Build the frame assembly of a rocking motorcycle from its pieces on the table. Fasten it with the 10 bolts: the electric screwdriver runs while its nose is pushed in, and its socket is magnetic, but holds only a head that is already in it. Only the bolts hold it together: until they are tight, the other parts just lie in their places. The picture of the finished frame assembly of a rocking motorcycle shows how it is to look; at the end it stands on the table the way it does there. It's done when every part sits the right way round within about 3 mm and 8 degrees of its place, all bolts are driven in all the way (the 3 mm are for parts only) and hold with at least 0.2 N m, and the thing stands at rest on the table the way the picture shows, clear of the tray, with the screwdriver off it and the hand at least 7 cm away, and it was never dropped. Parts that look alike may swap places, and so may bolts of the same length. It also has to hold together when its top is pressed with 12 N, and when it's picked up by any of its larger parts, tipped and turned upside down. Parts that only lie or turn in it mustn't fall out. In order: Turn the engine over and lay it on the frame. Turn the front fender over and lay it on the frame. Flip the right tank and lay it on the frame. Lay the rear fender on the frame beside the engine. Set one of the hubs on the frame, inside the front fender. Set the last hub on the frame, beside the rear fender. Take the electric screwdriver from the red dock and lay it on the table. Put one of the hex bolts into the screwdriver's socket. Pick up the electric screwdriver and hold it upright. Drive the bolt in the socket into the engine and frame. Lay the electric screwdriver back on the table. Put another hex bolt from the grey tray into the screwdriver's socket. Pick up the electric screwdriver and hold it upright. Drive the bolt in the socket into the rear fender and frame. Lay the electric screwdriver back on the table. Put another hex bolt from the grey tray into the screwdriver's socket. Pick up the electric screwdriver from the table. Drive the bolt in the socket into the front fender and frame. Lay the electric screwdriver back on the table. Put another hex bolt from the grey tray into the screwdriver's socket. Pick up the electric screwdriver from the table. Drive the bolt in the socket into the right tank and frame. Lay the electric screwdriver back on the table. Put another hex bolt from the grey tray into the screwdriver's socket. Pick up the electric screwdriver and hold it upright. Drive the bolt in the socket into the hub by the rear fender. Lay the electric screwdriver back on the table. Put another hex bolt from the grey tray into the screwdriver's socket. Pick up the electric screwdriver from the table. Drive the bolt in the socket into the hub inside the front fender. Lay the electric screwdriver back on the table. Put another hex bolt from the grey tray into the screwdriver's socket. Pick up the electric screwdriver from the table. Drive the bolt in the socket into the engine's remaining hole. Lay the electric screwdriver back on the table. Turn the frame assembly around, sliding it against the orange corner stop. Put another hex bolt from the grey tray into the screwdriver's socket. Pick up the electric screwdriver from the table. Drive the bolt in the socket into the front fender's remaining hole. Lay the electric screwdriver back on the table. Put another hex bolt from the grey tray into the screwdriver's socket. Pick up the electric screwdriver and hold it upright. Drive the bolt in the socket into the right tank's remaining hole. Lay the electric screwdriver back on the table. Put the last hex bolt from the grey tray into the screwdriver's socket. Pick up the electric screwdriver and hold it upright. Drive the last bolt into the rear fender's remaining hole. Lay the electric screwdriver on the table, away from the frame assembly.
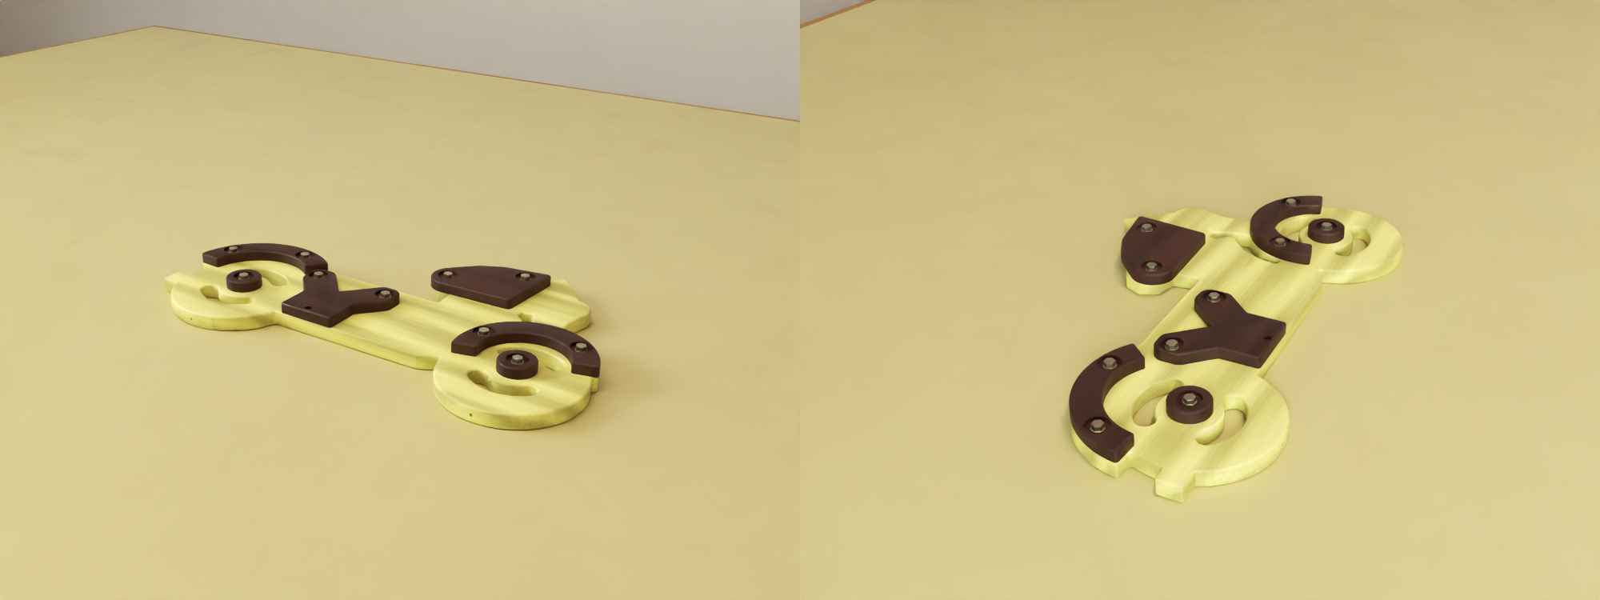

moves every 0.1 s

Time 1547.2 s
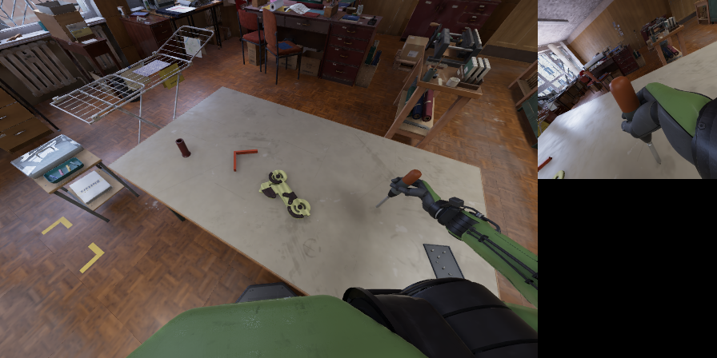C554 R621637346426540553561508579002t516545622i523563623m507561624r490544558e623581241 E495554

hold
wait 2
Rt499520490
hold
Rt499521490
hold
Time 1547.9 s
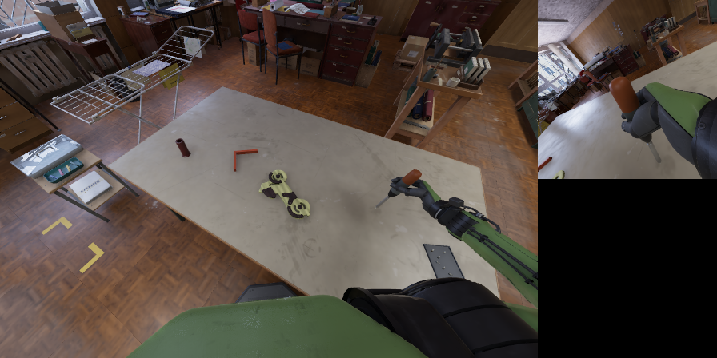C554 R621637346426540553561508579002t516545622i523563624m507561624r490544558e623581241 E495554

hold
Rt499520490
hold
hold
Rt499521490
hold
Rt499520490
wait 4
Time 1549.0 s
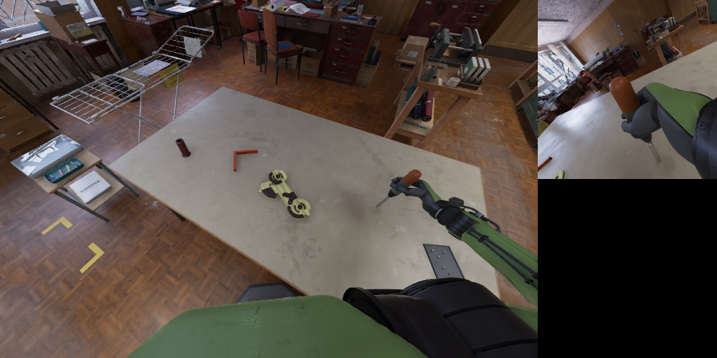C554 R621637346426540553561508579002t515545622i523563624m507561624r490544558e623581241 E495554

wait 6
Rt498520490
hold
hold
hold
hold
